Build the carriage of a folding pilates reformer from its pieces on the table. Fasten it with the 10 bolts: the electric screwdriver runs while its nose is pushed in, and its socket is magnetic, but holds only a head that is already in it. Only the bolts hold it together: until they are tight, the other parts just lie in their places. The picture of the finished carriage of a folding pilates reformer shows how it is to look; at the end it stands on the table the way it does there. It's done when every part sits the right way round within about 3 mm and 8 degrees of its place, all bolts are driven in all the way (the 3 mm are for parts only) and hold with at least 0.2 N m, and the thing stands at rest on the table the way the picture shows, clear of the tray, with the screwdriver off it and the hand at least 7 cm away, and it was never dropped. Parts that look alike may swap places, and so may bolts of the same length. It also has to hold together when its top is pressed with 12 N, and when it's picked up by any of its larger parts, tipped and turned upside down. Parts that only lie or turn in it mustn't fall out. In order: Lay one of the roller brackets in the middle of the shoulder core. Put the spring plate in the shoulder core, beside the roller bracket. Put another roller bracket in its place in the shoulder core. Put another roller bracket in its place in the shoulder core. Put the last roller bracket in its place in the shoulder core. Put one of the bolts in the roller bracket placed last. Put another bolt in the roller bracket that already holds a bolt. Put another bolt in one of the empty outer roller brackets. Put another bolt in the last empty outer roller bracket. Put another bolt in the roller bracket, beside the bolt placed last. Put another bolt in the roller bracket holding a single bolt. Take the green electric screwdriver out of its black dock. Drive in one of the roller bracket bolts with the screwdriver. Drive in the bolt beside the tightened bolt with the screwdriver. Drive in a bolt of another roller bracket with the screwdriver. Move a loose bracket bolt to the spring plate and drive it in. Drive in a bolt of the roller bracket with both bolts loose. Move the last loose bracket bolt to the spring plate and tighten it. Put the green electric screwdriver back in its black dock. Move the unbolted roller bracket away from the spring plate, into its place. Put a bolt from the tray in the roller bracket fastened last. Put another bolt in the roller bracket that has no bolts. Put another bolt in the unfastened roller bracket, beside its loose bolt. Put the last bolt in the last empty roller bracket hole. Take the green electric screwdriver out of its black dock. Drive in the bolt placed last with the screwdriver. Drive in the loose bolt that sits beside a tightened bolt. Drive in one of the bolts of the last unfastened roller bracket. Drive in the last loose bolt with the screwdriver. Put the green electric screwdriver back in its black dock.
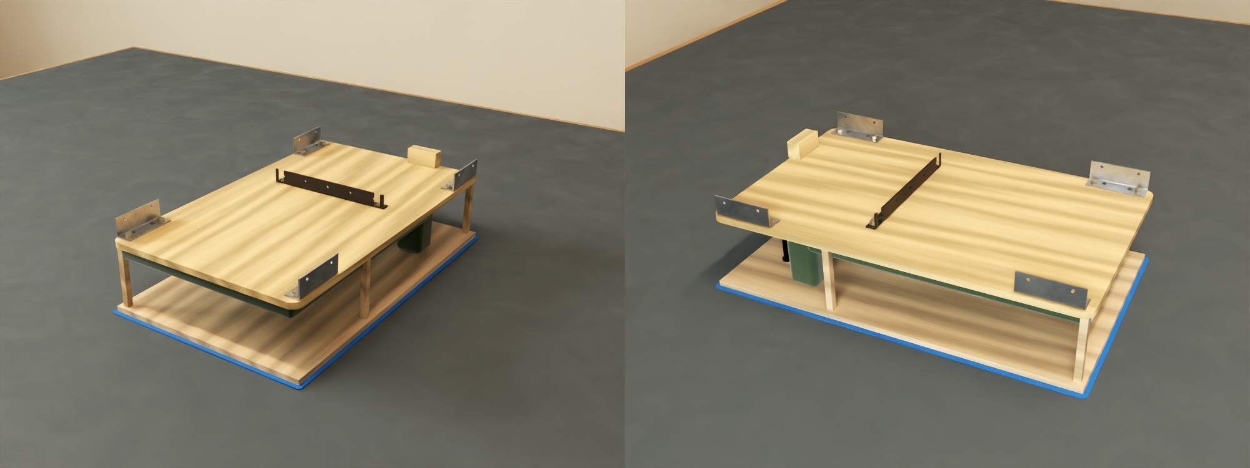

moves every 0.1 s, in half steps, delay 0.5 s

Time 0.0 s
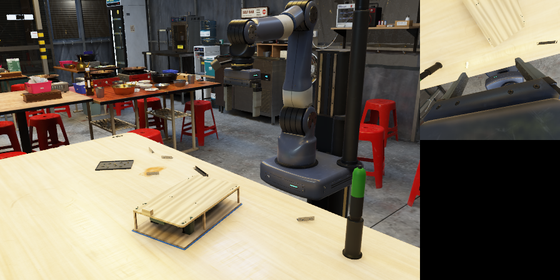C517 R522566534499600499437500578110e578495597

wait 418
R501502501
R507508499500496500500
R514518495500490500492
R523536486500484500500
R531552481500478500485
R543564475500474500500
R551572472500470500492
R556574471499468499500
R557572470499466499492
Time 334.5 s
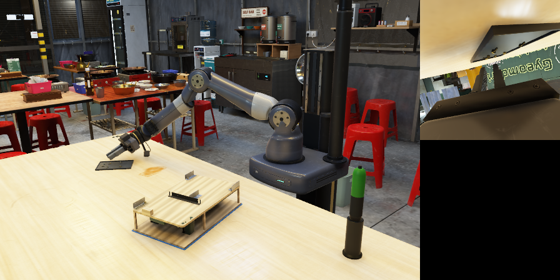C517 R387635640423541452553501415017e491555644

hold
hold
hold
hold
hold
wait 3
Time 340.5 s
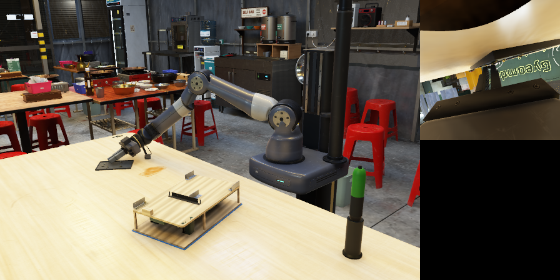C517 R388637639424542451555501416006e491555643

R537486409541480502500
R537486409540480501500
R537486409538480499500
R535488410538478499500
R537488409537476498500
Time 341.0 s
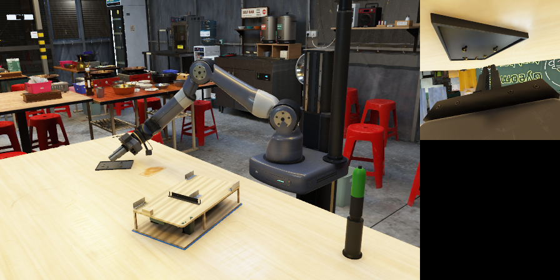C517 R393633626427550454561518423006e493544635

R538486407537476498500
R538486410535474496500
R538488407535474496500
R541488407534474495500
R544486404534472495500
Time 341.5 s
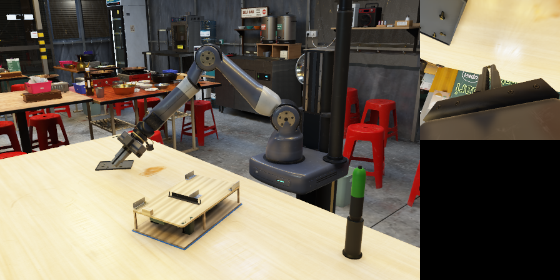C517 R403629601435566463573544448006e499529617

R544486404534470492500
R542488406531470492500
R540488409531470492500
R540490411530468491500
R539490414528468489500
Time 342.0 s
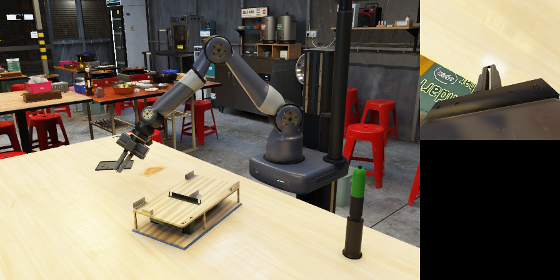C517 R414625572446580474584553488006e508521597

R539488414528468489500
R541484413527466488500
R542482414524466488500
R539482414523466486500
R537484414524466485500
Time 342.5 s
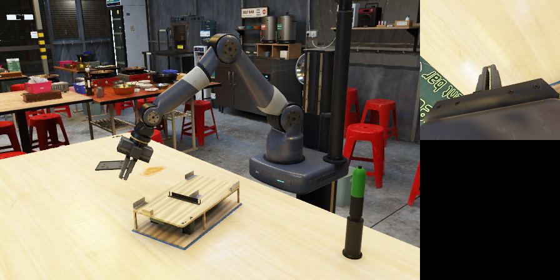C517 R425622546459590485585544528006e512522582

R537488414523466483500
R538492413520466483500
R534496426516472488500
R526498441511478489500
R516502465507486493500
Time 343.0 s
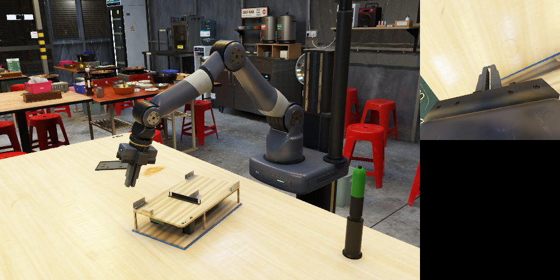C517 R435619524471596496576525560006e514527570

R509510483504492496500
R504510496
R501508501
R503504503
hold
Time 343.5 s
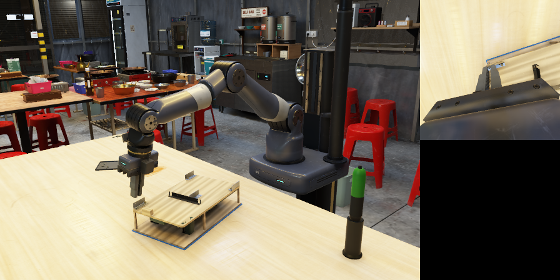C517 R444617501484598508557502582006e512544554

hold
hold
hold
hold
hold
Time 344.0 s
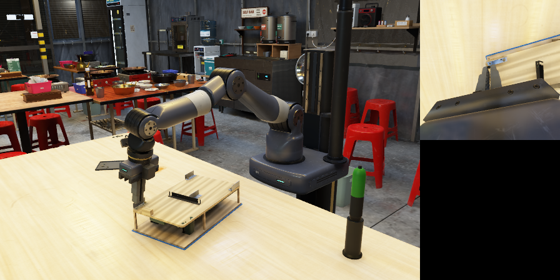C517 R445620500485598509555500584006e512546553

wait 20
R501502501
R501504501
R500506503
R500506503
R499508504
R500508503
R499508501
R500508500499500499500
R501508501
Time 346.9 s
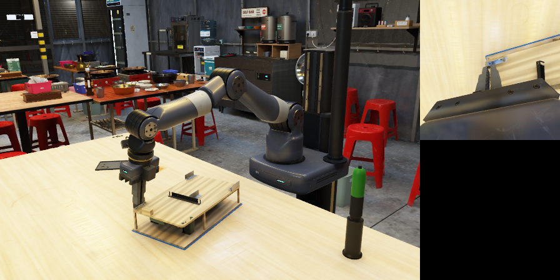C517 R445621500485598509555500584006e512546553

R500508503
R500508503
R503506503
R503504503
R501504501
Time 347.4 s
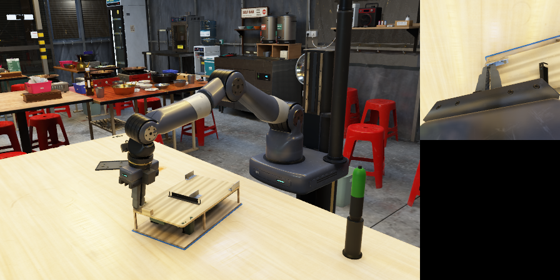C517 R445623500486599509555500584006e511547552

hold
R501498501
hold
hold
hold
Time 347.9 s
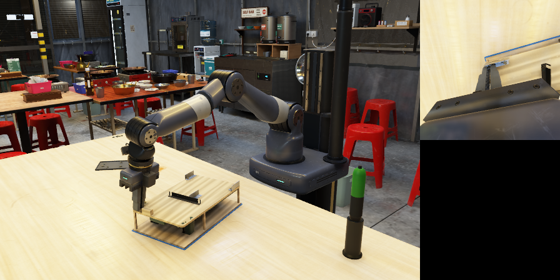C517 R445625500486599509555500584006e511547552

hold
hold
hold
hold
hold
hold
R501500501
R503502503
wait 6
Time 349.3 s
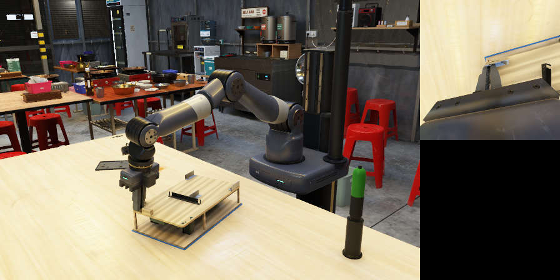C517 R445625500485599509555501584006e511547553

hold
hold
R500502503
R497502503
hold
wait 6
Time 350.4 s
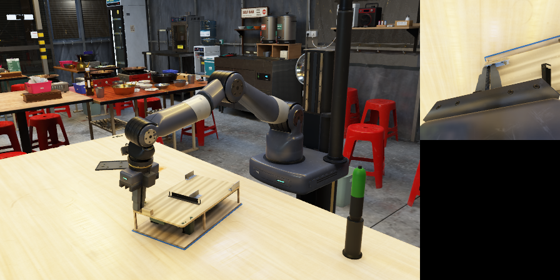C517 R445625500486599509555500584006e511548552

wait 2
R500502503500500500514
R500500503500500500505
R500500503499500501507
hold
R500500503501500501503
R501498501
R503496500500500500500
R503492500
R503490500
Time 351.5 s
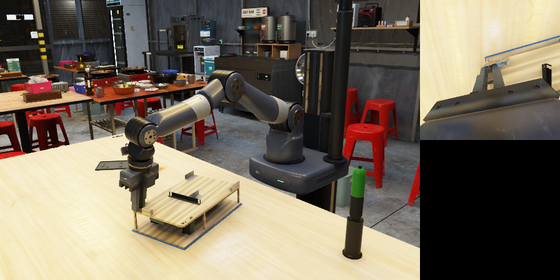C517 R445626500486599508555501584015e511547553

R504492499
R503494500
hold
R500498503
hold
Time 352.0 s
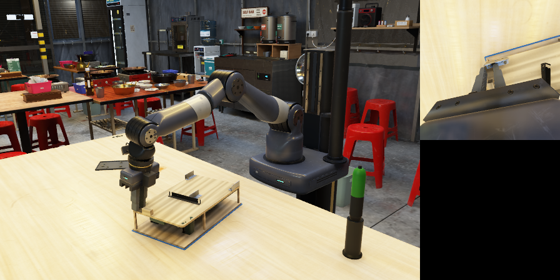C517 R445625499486599509555500584017e511547552

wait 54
R501490501
R501478501e500482500
R501466501e499466499
R500456503e499456499
R500452503e499450499
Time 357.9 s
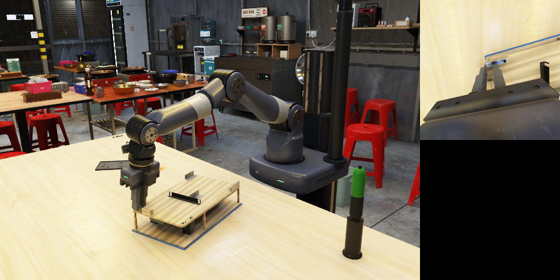C517 R445624499486599509555500584017e512547552

R500440503e499442499
R501434501e499434499
R501432501e497428497
R501432501e496422496
R499432501e493418493
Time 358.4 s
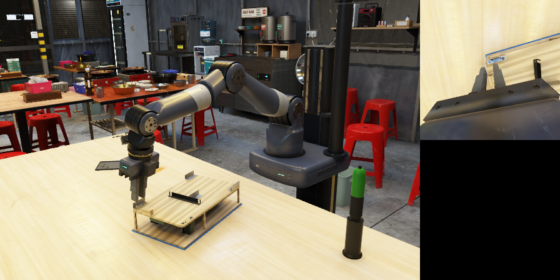C517 R446616499486599509555500584017e512540552

R499438501e492420491
R499444501e490420490
R500452500e489424489
R500462500e487434487
R499476499e487446487
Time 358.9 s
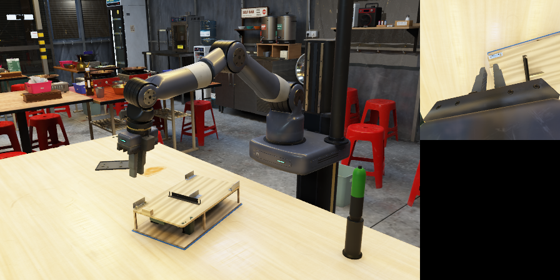C517 R446598500485599508555501584017e513525553

R497488500e489462489
Re492474491
hold
R501498501
hold
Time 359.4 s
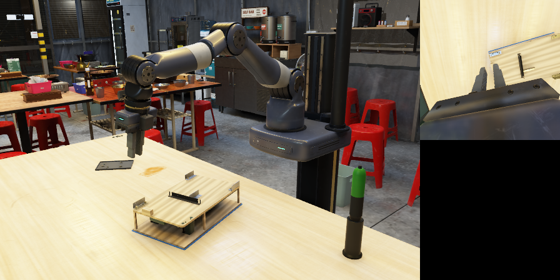C517 R446585500485599508555501584017e513512554

hold
hold
hold
hold
B500499500
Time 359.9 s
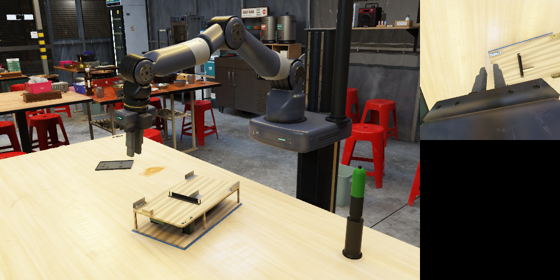C517 R445584499486599509555500584017e512507552

B502494500
B504486500
B506478499
B508470499
B511463499
B513457499
B514452499
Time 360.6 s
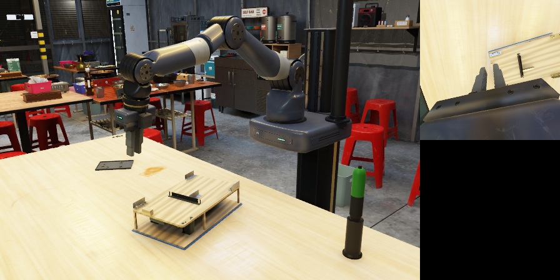C517 R444584500486599509555500584017e509507554

B515447499
B516442499
B517437499
B518435499
B519434499
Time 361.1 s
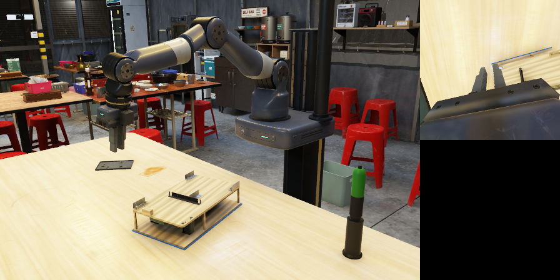C517 R427584512486599509555500583017e491507567

B519432498
B519434498
B519434499
B519435499
B517438499
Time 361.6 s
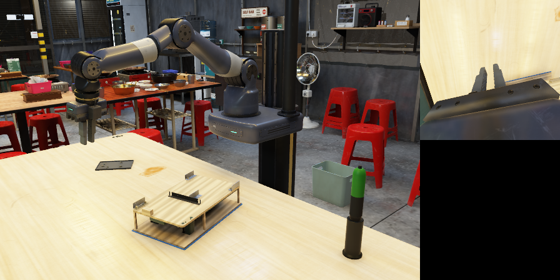C517 R398584533486599509556500583017e462507588

B516442499
B515446499
B514452498
B513457499
B510464499
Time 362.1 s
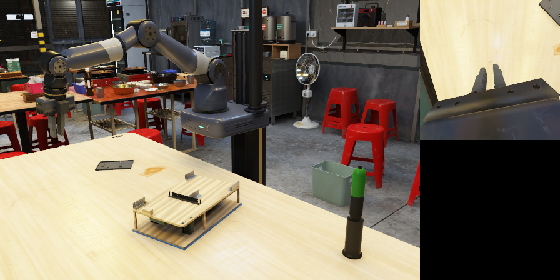C517 R367584556486599509556500583017e431507611

B508471499
B506478500
B504486500
B502494500
hold
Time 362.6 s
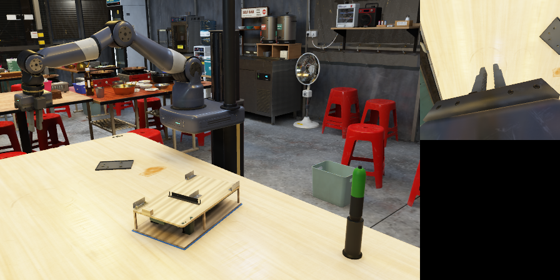C517 R344584574486599509556500583017e409507627

hold
hold
hold
hold
hold
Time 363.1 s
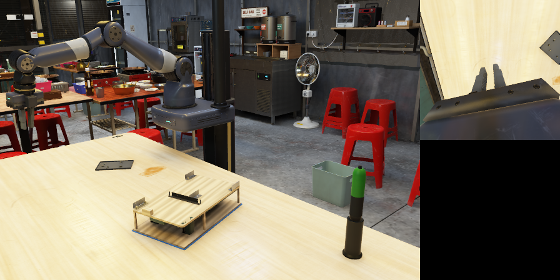C517 R336584579486599509557500583017e404507631

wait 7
R503500506500500497500
R508506511500496494500
R518516521500492486504
R531528534499490476500
R542542546499486467500
R550552555498482460500
R554558559498480455500
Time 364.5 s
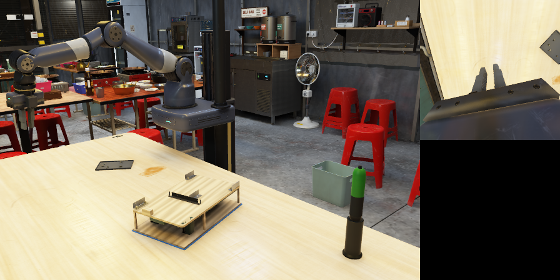C517 R337584579487599509556500583017e404507631

R556556560495480455500
R556554563494480453500
R554552567492480455506
R553552566489482455504
R554552564488482453500
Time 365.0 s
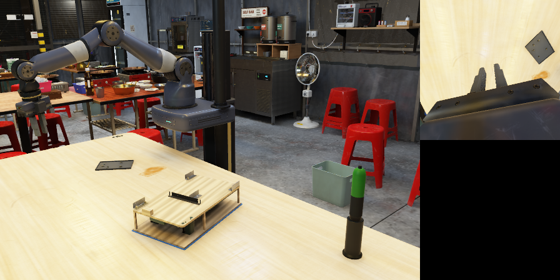C517 R348596590514599509542486590021e399508636

R554552562488482453500
R553548560487484455500
R550548560484486454504
R549550559482488456500
R546552556485490459500
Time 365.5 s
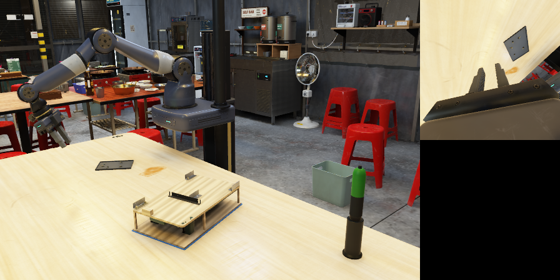C517 R361610606549587508519480596025e392515641

R539548546486492466500
R529542533490494476500
R519532520495498486500
R510524510
R501516504499500499500
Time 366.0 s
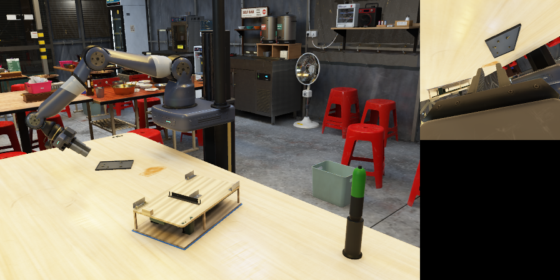C517 R375624622580559508497491600029e383532646

R501510501
R500504500
R500502500
hold
hold
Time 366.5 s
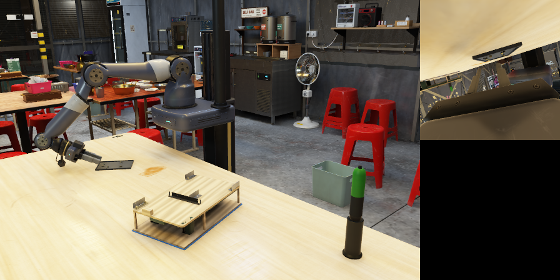C517 R382635630590542507492500600029e380549650

hold
hold
hold
hold
hold
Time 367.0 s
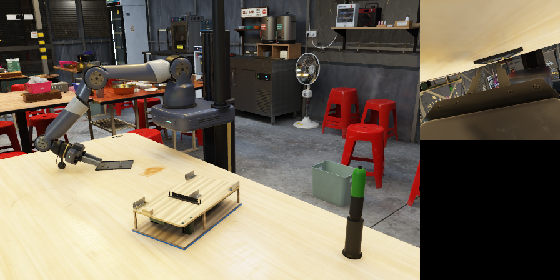C517 R382637630591542507492500600029e380550650

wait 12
R501500501500500500496
R503500503
R503502506500500500488
R503504506500502500500
R504506507500504500495
R504506507
R506506506
R507508504
R507508504
R507508504
